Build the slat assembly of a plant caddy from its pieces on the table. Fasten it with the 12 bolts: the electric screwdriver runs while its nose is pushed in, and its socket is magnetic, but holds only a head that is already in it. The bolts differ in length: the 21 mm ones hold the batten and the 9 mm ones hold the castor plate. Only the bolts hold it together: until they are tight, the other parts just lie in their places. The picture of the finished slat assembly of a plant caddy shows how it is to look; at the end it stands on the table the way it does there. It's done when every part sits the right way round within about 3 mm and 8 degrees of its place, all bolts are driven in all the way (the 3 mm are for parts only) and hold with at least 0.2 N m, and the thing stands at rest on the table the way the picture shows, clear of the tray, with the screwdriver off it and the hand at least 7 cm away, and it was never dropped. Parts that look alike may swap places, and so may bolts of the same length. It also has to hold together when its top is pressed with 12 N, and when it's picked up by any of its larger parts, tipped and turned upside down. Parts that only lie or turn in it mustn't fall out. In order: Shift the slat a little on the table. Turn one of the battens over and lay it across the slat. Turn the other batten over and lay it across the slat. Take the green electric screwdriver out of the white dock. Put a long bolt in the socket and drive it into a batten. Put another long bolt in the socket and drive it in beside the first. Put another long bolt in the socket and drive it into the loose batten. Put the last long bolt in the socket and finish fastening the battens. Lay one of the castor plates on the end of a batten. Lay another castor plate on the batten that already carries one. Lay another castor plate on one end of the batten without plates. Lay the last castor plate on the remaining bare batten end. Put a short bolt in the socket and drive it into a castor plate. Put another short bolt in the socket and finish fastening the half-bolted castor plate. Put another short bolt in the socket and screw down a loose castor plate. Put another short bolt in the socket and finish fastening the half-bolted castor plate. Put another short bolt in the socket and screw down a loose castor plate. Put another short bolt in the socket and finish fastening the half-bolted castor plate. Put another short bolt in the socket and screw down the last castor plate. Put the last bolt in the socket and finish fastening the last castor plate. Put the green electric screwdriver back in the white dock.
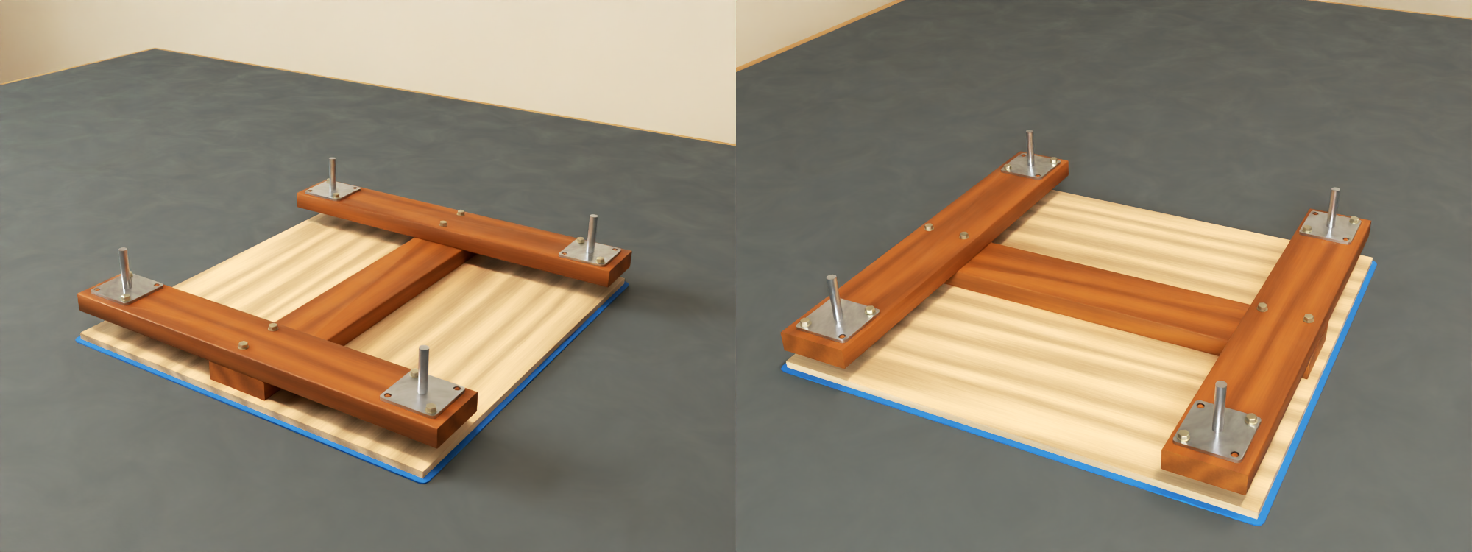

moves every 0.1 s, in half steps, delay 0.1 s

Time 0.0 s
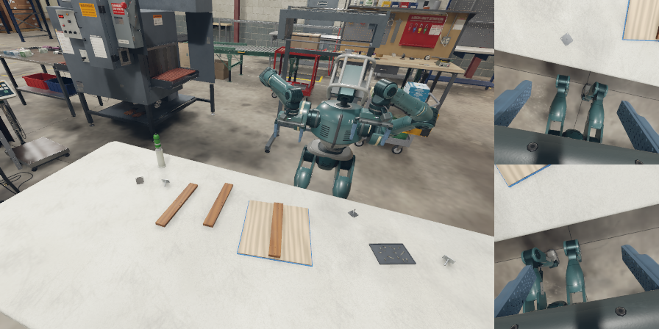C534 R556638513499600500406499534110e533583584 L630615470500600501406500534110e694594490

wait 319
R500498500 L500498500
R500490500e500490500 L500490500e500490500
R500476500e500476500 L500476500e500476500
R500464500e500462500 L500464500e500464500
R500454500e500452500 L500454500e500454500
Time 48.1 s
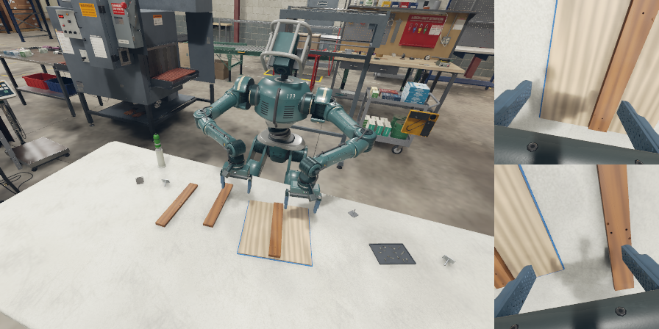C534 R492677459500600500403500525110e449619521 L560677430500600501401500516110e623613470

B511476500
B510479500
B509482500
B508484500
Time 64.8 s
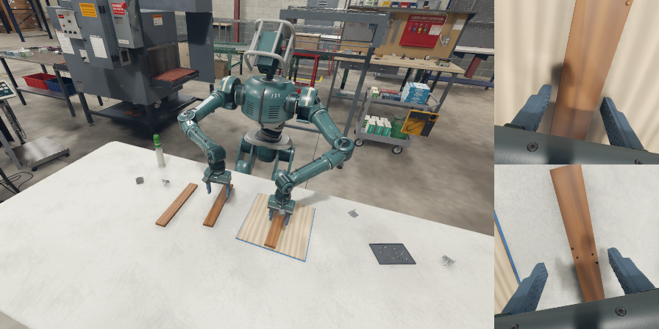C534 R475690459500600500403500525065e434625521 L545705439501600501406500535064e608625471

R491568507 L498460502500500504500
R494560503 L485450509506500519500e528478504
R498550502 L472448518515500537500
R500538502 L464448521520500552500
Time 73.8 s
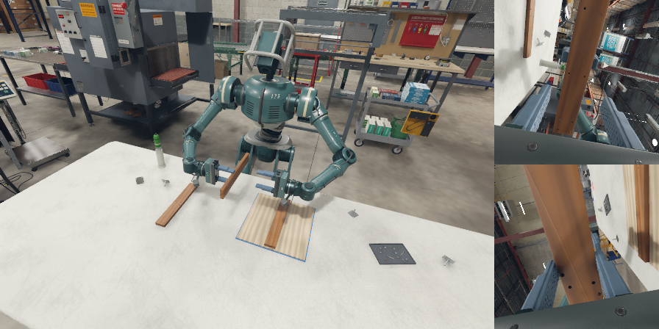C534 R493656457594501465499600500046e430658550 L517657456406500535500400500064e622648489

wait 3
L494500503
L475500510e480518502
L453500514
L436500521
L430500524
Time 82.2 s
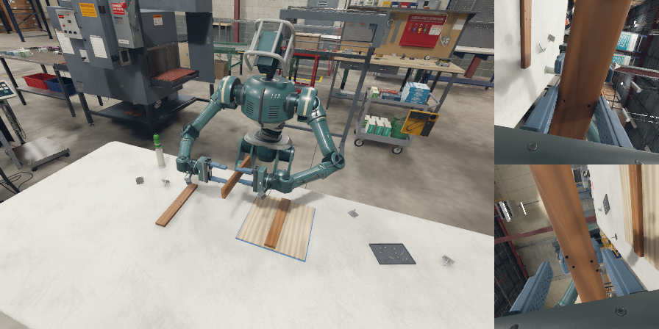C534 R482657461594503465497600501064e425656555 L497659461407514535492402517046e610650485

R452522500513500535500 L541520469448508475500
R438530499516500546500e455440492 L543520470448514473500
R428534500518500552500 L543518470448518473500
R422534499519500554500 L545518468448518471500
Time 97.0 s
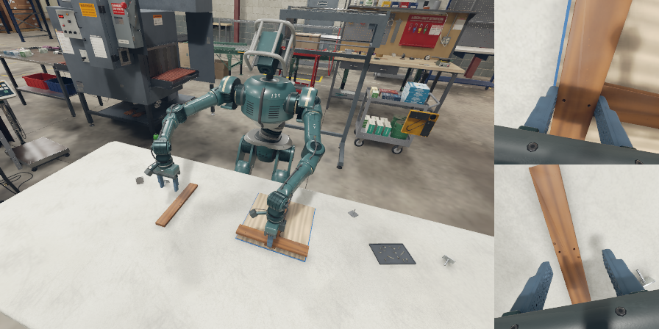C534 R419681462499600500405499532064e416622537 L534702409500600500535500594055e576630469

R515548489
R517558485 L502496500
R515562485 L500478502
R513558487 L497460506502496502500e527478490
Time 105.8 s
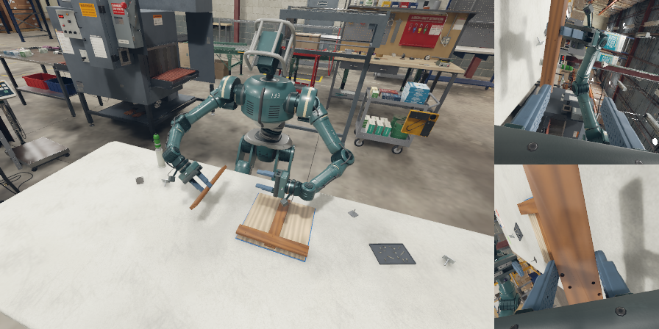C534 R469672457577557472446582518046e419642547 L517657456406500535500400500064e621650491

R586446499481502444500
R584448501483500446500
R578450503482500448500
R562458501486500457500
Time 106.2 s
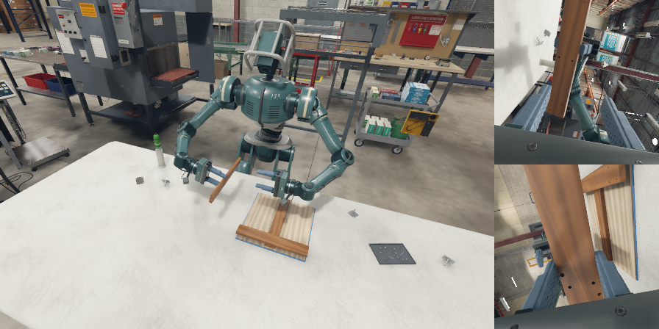C534 R487660457592517466484599505046e426654550 L517657456406500535500400500064e621651491

R546470502489500469500
R524484500493500483500
hold
hold
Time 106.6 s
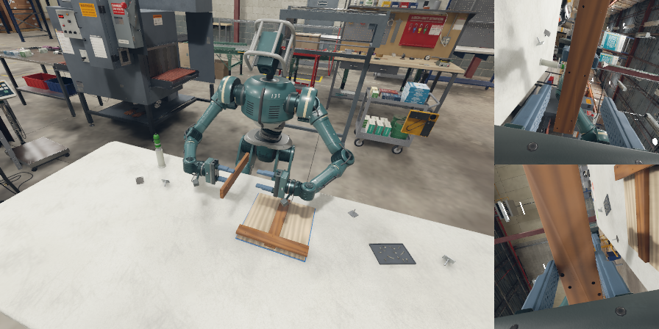C534 R493656457594501465499600500046e431659550 L517657456406500535500400500064e621651491

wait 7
L498500500
L481500506
L459500513
L438498519
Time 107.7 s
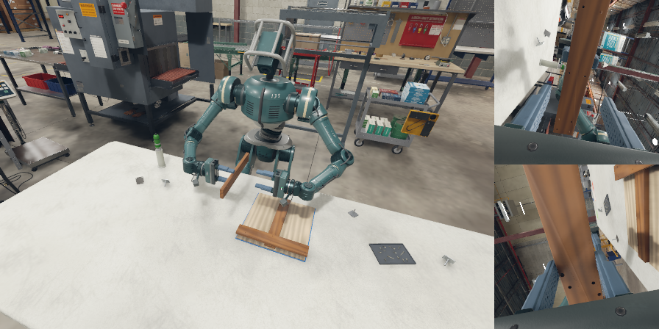C534 R493656457594501465499600500046e431659550 L514657457406500535500400500064e619652490

L426498522
L430500524
L440500523500498500500
L454500516
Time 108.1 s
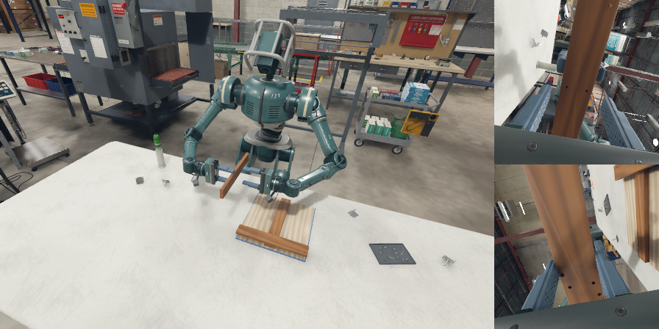C534 R493656457594501465499600500046e431659550 L499657462406500535500400500064e610655488

L469500511
L484500505
hold
hold
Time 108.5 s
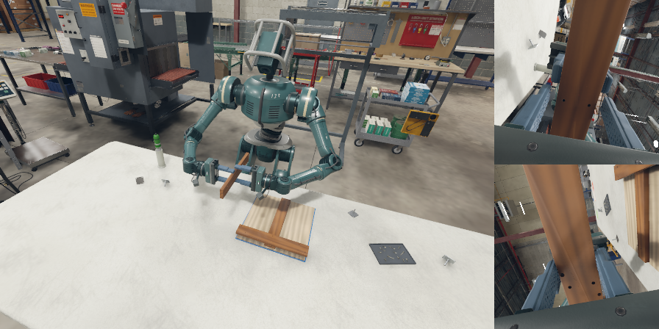C534 R493656457594501465499600500046e431659550 L493657464406500534500400500064e607656488

L502502500500500498460
L500500500500500498460
L500500500500500500460
L500500500500500500460
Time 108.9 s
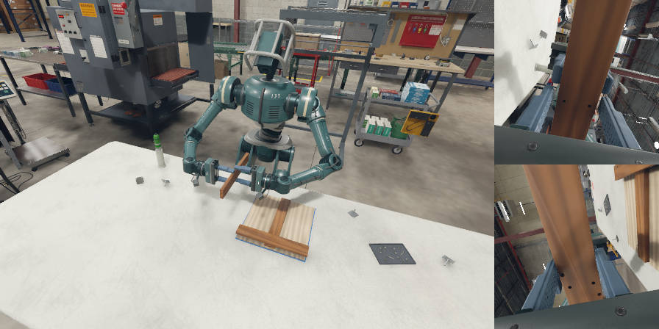C534 R493656457594501465499600500046e431659550 L493657464406500534500400500047e607656488

L500500500500500500490
L500500500500500500490
L500500500500500500490
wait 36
R500500500500500500518
hold
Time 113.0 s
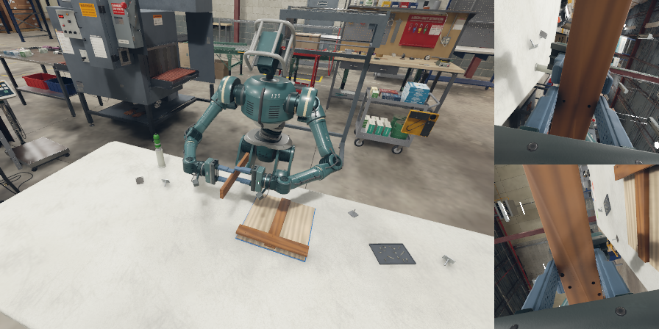C534 R493656457594501465499600500048e431659550 L493657464406501534499400500046e607656488

hold
hold
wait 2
R498500502
R481500508
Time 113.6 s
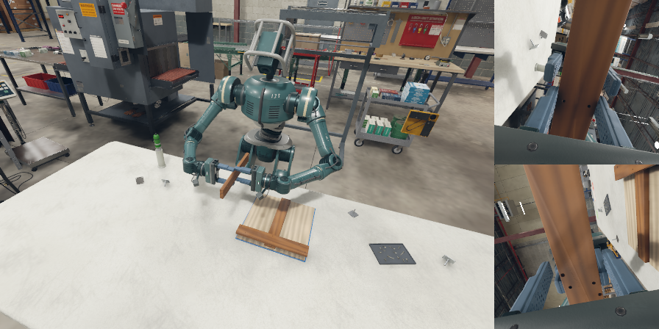C534 R493656457594501465499600500064e431659550 L493657464406501534499400500046e607656488

R463500515 L502500500498500500500
R454500518 L512504497486502495500
R454500518500500500492 L525510494471504487500
R458500523501500506500e470482524 L537516491458506480500e536454479
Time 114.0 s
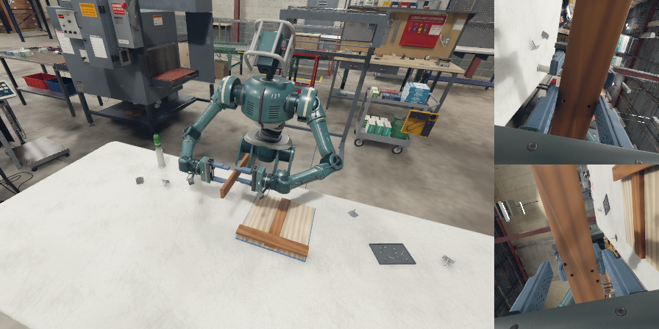C534 R485656460594501465499600500064e428658555 L495658463407506535496400508046e609653487

R457498530501498516500 L543518488448508475500
R446494544500498526500 L547518486446512473500
R435496555501498534500 L549518486448514473500
R426494562501498538500 L551518486450518474500
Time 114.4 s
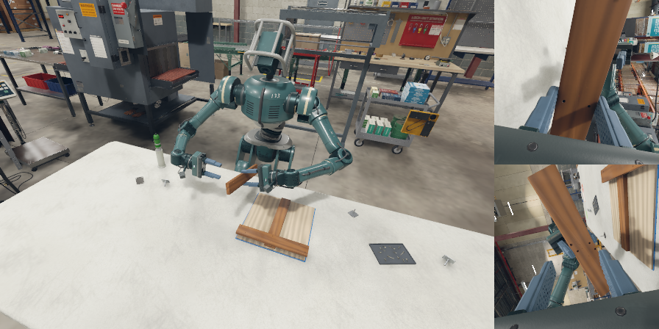C534 R472656470592519466480598501056e417650563 L507663460415540532480416551046e617642482

R422494564501496538500 L551518486450520472500
R420494565503494538500 L552518484452524472500
R422492566503494538500 L552516484454528472500
R422492566503494538500e465432553 L554516484456530470500
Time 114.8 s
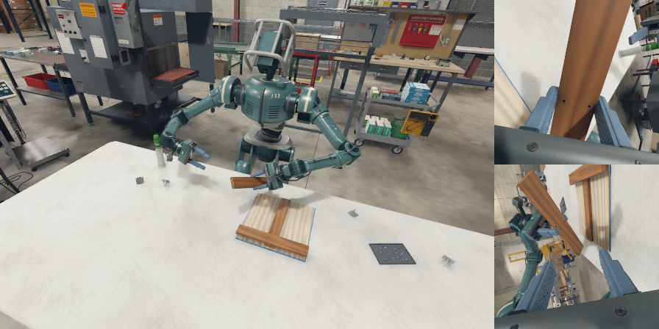C534 R457654483585543469455590501056e407637576 L517666457429565527477442578046e621633480

R420494565503494538500 L554516484459532468500
R418494565505492539500 L554514484463534469500
R418492565505490539500 L554514483465536467500
R418492565505490537500 L556514483469538465500
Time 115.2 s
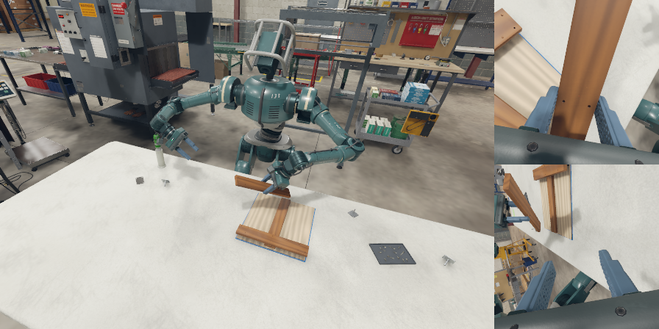C534 R439653497570567474431572500056e402624588 L529670453453587518490474596046e621627478

R418492565505490537500 L554512484471540465500
R418490567507490537500 L556512485473542466500e493472489
R416488567507490537500 L556510485477542464500
R416488565507488537500 L549508486483536466500
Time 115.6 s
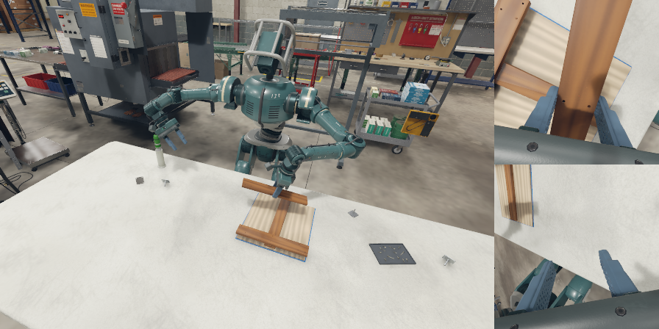C534 R420651512550585481414550497056e402612598 L541673450483598508518496598046e620622475

R416488565509488537500 L539506487486530473500
R416488565509488537500 L523502492491518483500
R418488565509488537500
R418488565511488535500
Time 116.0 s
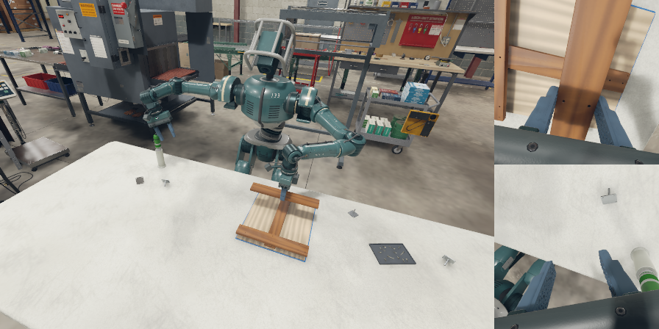C534 R399648529522597491403521490056e404602606 L548674447501600500535499594046e618621474

R420488563511490533500
R433488553510492529500e514474525
R451490538506492521500 Le502500500
R474494520505496512500e505490510
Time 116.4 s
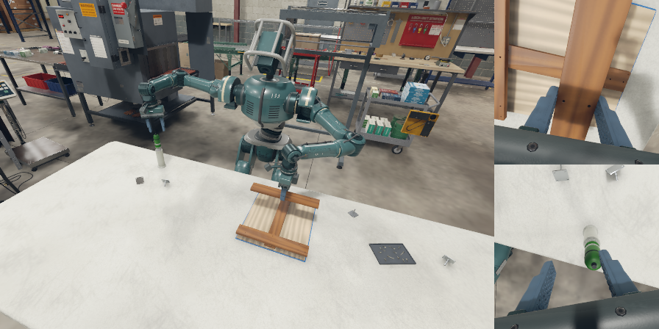C534 R386646540503600498401502484056e407595612 L548674448500600500535499594046e618621474

R491498507
R500502500500500500500
L500500500
hold
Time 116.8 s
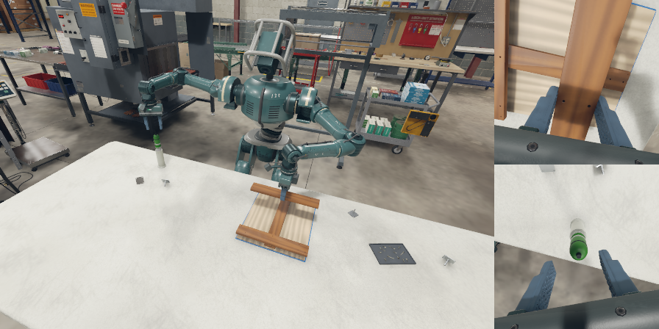C534 R383645541499600499401499483056e407594613 L548674447500600501535499594046e618621474

hold
hold
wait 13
L503506508
L508522523
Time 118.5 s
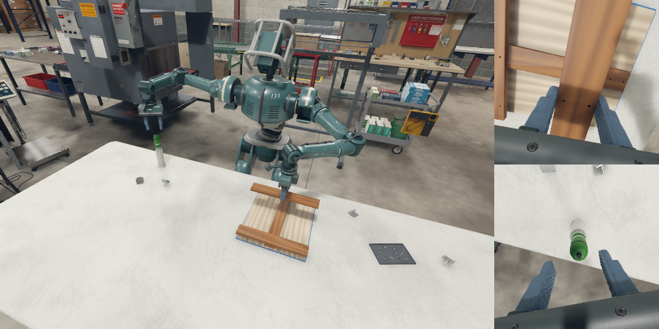C534 R383645541499600499401499483056e407594612 L549675449500600501535499594046e619621475

L515538537
L520548550
L521554558
L521556558
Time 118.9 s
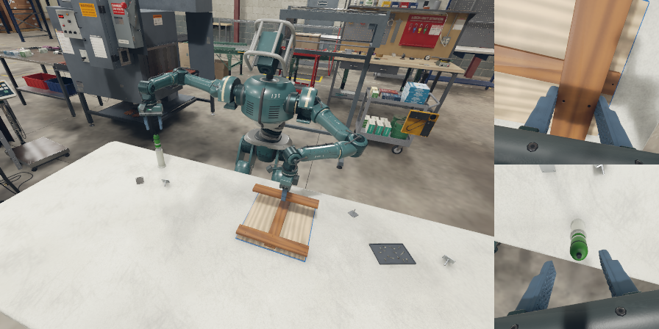C534 R383645541499600499401499483056e407594612 L552685459500600500535500594046e625625479

L518552552
L515544541
L510536529
L505528514
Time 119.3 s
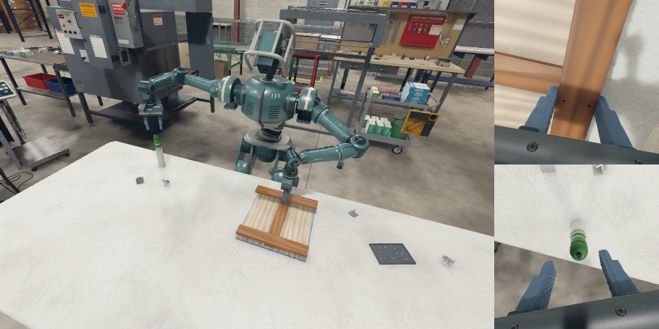C534 R383645541499600499401499483056e407594612 L556696468500600501535499594046e628628483

L502522504
L502522502
L500516500
L500508500
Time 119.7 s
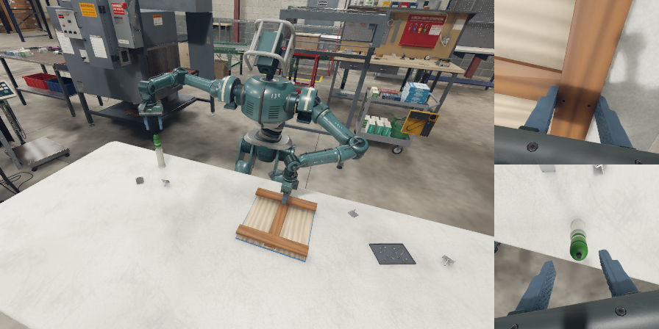C534 R383645541499600499401499483056e407594612 L556700469500600501535499594046e628630483

hold
hold
L500498500
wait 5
L500502500
L500506498
